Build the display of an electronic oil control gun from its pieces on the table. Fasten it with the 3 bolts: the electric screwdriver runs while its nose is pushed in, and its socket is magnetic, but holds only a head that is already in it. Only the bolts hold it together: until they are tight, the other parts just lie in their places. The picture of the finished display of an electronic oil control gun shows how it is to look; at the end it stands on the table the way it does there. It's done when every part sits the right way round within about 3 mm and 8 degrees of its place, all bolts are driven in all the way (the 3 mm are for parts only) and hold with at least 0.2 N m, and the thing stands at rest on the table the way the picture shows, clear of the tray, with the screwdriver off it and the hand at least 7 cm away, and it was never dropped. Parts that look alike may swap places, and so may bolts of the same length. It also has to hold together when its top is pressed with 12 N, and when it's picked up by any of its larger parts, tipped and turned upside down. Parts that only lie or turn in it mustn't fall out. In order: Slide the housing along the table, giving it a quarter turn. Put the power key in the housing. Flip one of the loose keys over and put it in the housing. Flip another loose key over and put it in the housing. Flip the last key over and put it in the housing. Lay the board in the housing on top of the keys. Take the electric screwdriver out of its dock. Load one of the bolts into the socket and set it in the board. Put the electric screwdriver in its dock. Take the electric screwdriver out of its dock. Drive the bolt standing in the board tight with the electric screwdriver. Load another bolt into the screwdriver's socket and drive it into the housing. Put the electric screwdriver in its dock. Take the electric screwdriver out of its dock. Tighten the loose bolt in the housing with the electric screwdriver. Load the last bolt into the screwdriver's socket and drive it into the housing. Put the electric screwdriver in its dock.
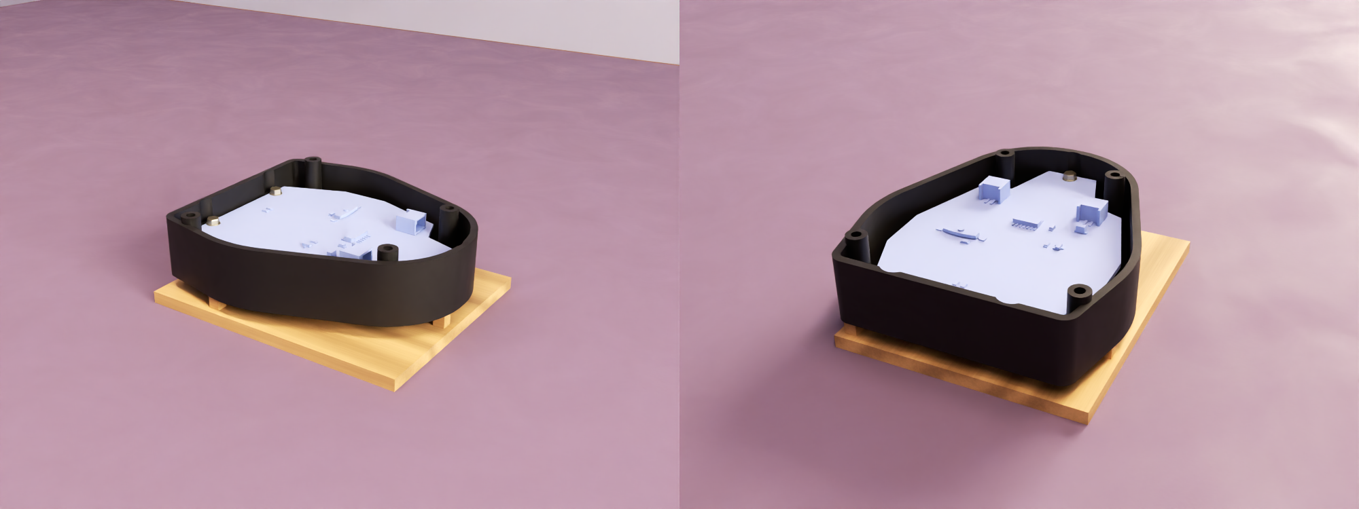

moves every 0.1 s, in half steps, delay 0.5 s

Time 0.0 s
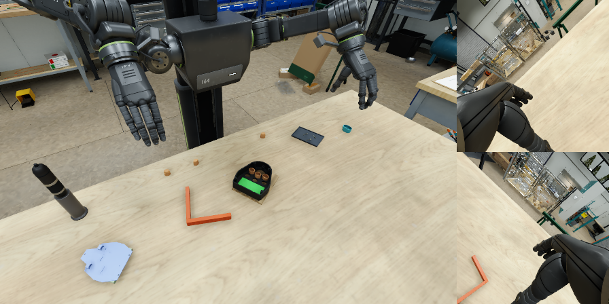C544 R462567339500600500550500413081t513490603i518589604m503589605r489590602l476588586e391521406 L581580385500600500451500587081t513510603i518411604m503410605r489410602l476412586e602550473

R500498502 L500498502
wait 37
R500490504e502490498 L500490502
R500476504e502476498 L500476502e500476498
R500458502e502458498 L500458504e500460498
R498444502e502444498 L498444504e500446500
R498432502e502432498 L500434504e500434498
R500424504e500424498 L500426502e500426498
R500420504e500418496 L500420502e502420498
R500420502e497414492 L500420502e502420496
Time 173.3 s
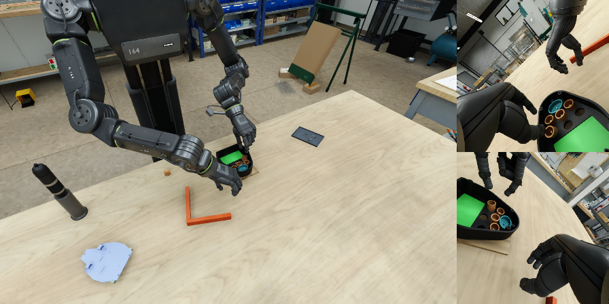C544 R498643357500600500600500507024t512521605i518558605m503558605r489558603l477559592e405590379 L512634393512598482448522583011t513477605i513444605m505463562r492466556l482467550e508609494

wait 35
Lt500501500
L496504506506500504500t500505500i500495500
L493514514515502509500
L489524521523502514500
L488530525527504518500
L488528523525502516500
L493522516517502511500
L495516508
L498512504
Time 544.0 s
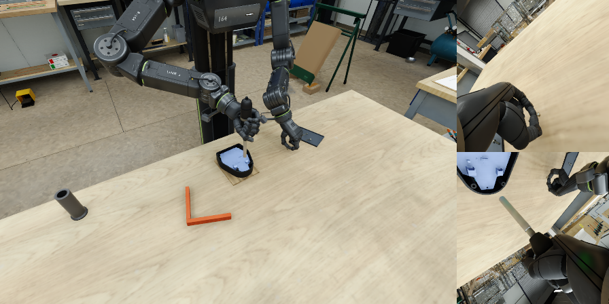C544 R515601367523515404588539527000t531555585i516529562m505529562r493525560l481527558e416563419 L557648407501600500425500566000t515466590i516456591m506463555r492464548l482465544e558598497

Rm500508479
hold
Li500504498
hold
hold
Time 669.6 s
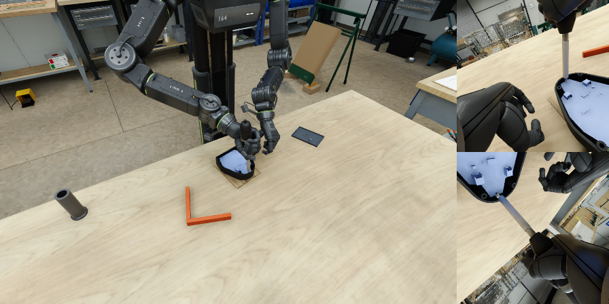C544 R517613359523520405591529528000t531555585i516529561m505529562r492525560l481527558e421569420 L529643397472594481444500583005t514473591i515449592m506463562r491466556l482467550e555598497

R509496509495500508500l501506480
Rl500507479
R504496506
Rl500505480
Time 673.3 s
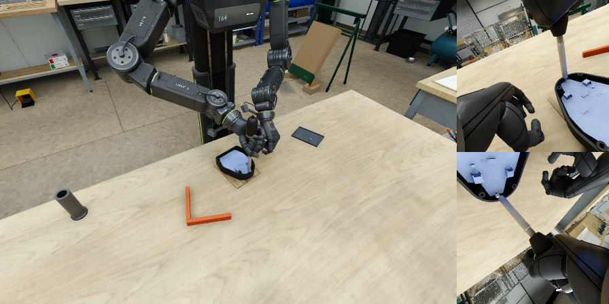C544 R519612361522516404589538526000t531555585i516529561m505528562r493525560l481527558e423568418 L529643397472594481444500583005t514473591i515449592m506463562r491466556l482467550e555598497

hold
Rr498511478
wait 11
Rl500505480
hold
hold
Rm499507479
hold
hold
hold
Rl501506480
hold
hold
Rr499511478
Rm500507479
hold
hold
hold
hold
hold
hold
hold
hold
R498498502502500498500t497507496
R492500497506500494500
R486500493509500489500
R485502491511500487500
R485502489513500487500
R485502489513500487500
R485500489513500487500
R483500487511500487500
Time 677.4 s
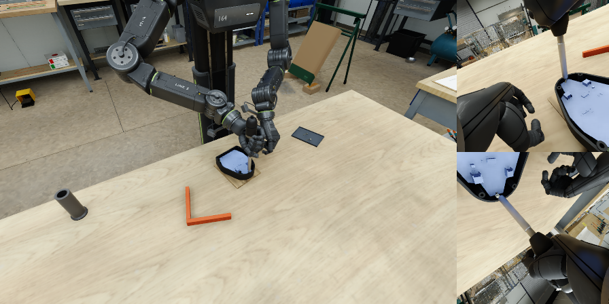C544 R519612361522517404590535527000t531555586i516529561m505528562r493525560l481527558e422568419 L529643397472594481444500583005t514473591i515449592m506463562r491466556l482467550e555598497

R483502489511500487500
R486504493509500489500
R492506497507500492500l500505480
R498508500
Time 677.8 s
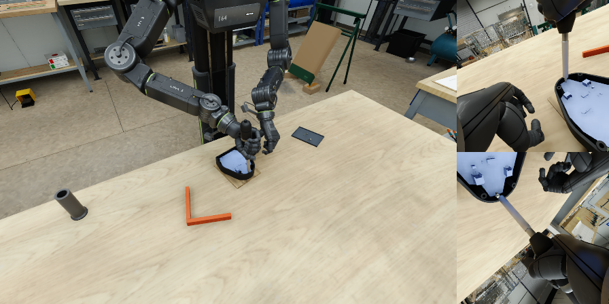C544 R516613358524522405592525529000t531555586i516529561m505528562r493525560l481527558e420569421 L529643397472594481444500583005t514473591i515449592m506463562r491466556l482467550e555598497

R502506502
hold
hold
hold
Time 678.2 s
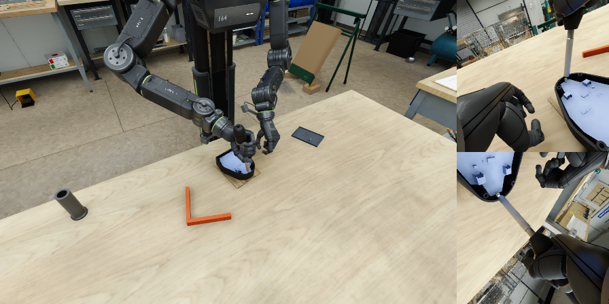C544 R513614356526526407594516530000t531555586i516529561m505528562r493525560l481527558e419571423 L529643397472594481444500583005t514473591i515449592m506463562r491466556l482467550e555598497

hold
Rt498508495m500507479
hold
Rl501506480
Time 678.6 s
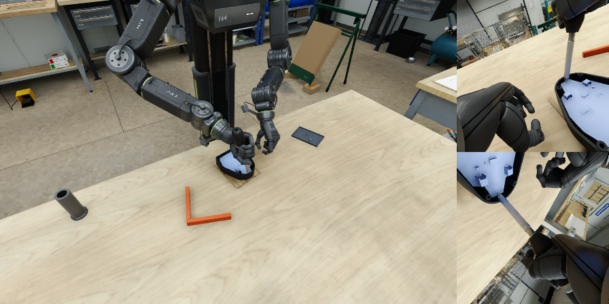C544 R513615356526527407594515530000t531555586i516529561m505528562r493525560l480527558e420572424 L529643397472594481444500583005t514473591i515449592m506463562r491466556l482467550e555598497

hold
R500498504
R500500504
hold
R502502504
R500496502
hold
R500494502
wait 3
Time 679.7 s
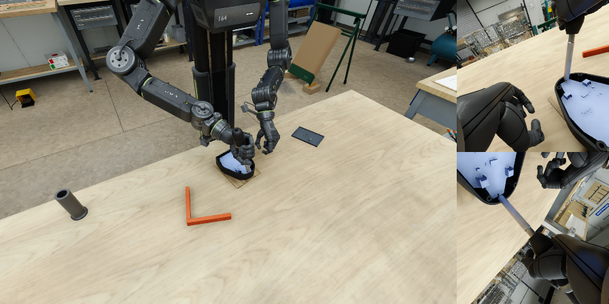C544 R513616356526527407594515531000t531555586i516529561m505528562r493525560l481527558e420572424 L529643397472594481444500583005t514473591i515449592m506463562r491466556l482467550e555598497

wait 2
R504498504500494498500
R506498504498486498500
R508498505496480498500
R508496507496478498500
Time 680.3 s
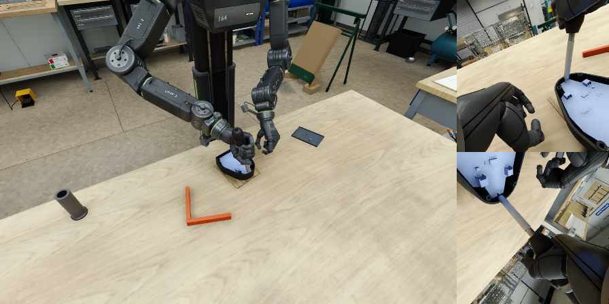C544 R513615356526527407594515531000t531555586i516529561m505528562r493525560l481527558e420572424 L529643397472594481444500583005t514473591i515449592m506463562r491466556l482467550e555598497

R506496506496482498500
R504498506498486498500
R500500504500498500500i500510484
R496500504502510502500
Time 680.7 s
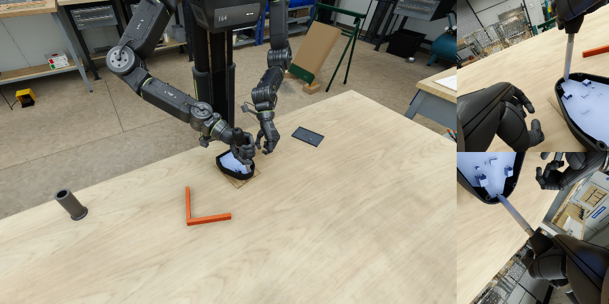C544 R514615356532525409592514537000t531555586i516529561m505528562r493525560l481527558e420573424 L529643397472594481444500583005t514473591i515449592m506463562r491466556l482467550e555598497

R494500502504522504500
R492502499506528504500
R490502497508532505500t497507495
R490502497508532507500
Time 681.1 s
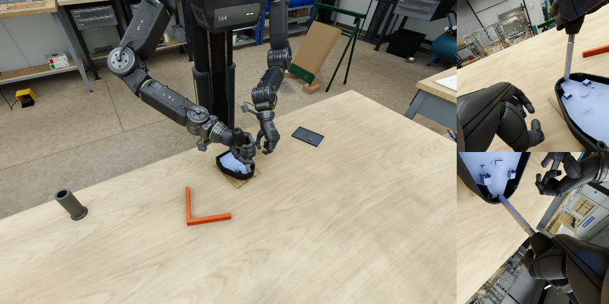C544 R515615357540523412589514544000t531555586i516529561m505528562r493525560l481527558e420574425 L529643397472594481444500583005t514473591i515449592m506463562r491466556l482467550e555598497

R490500499506532506500
R492500501506530506500t497507496
R494500502504524504500
R496500504504520504500l500505480
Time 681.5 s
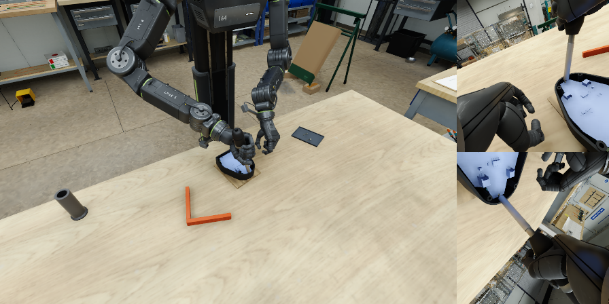C544 R513616356526527407594514531000t531555586i516529561m505528562r493525560l481527558e420573424 L529643397472594481444500583005t514473591i515449592m506463562r491466556l482467550e555598497

hold
Ri501510483
R502498504498494500500r498511478
R504496504494484498500
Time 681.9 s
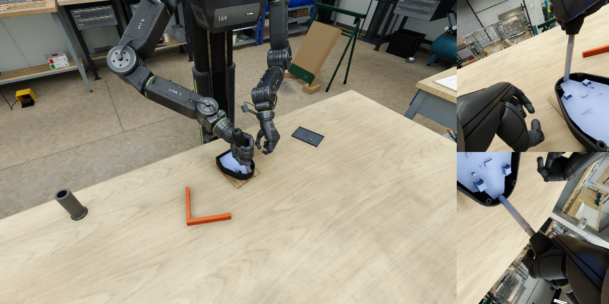C544 R511616355508531405598517514000t531555585i516529561m505528562r493525560l481527558e421572423 L529643397472594481444500583005t514473591i515449592m506463562r491466556l482467550e555598497

R506496504494476496500
R508498503494474496500
R510496503494474496500
R510496505494476496500l501506480
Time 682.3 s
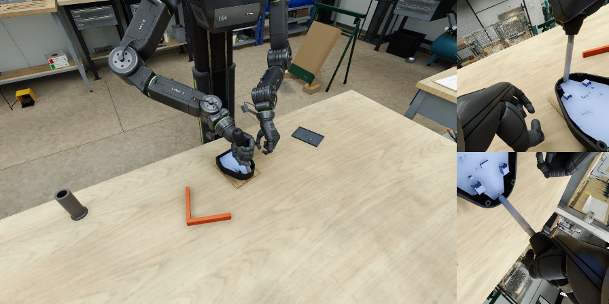C544 R510617356503533406598518509000t531555585i516529561m505528562r493525560l480527558e422572422 L529643397472594481444500583005t514473591i515449592m506463562r491466556l482467550e555598497

R506496504496484498500r499511478
R504498504498492500500
R502498502
hold
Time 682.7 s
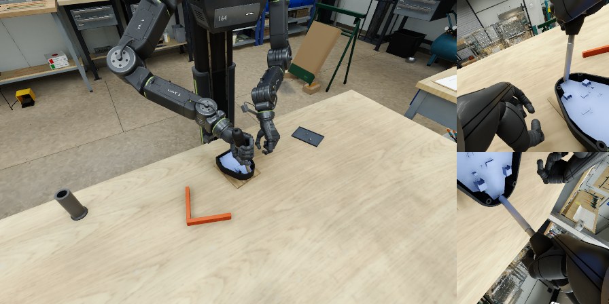C544 R512616356519529406596515524000t531555585i516529561m504528562r492525560l480527558e420572423 L529642397472594481444500583005t514473591i515449592m506463562r491466556l482467550e555598497

hold
Re503516512
hold
Ri502510484
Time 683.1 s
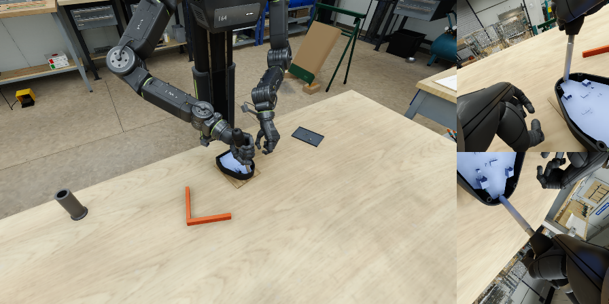C544 R513616356526527407594515531000t531555585i516529561m504528562r492524560l481527558e420572424 L529643397472594481444500583005t514473591i515449592m506463562r491466556l482467550e555598497

Rr499511478
Rt498507496
hold
hold
Rt497507496
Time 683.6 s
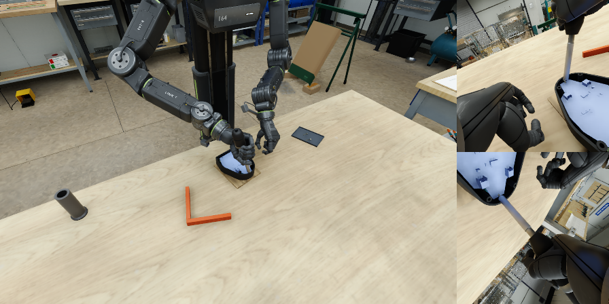C544 R513616356526528407594514531000t531555585i516529561m504528562r492524560l481527558e420574425 L529643397472594481444500583005t514473591i515449592m506463562r491466556l482467550e555598497

hold
Ri501510484
hold
hold
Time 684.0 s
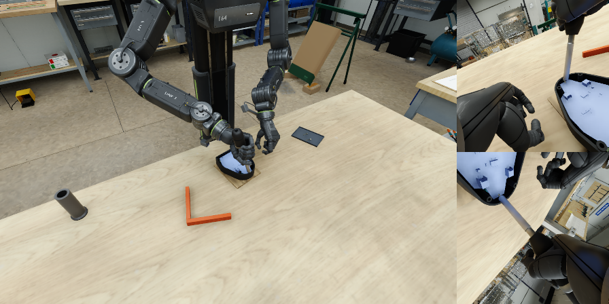C544 R513616356526527407594515531000t532555586i517529561m505528562r493524560l481527558e420574425 L529643397472594481444500583005t514473591i515449592m506463562r491466556l482467550e555598497

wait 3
Rt497507495
hold
Ri500510484
Rm501507480
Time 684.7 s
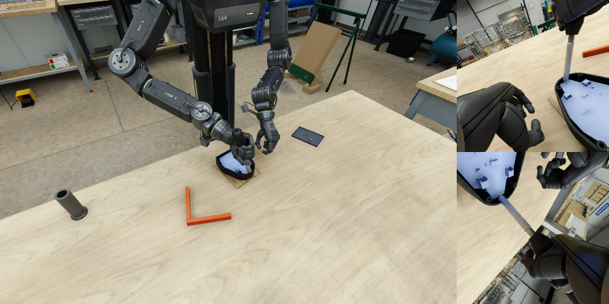C544 R513616356526527407594515531000t531555586i517529561m505528562r493524560l481527558e420574425 L529643397472594481444500583005t514473591i515449592m506463562r491466556l482467550e555598497

hold
hold
Rm500507480
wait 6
Ri501510483
hold
hold
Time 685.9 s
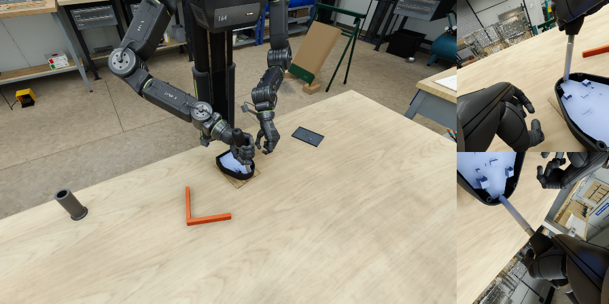C544 R513616356526527407594515531000t531555585i516529561m505528562r493524560l481527558e420574425 L529643397472594481444500583005t514473591i515449592m506463562r491466556l482467550e555598497

hold
hold
hold
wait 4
Rm499507480
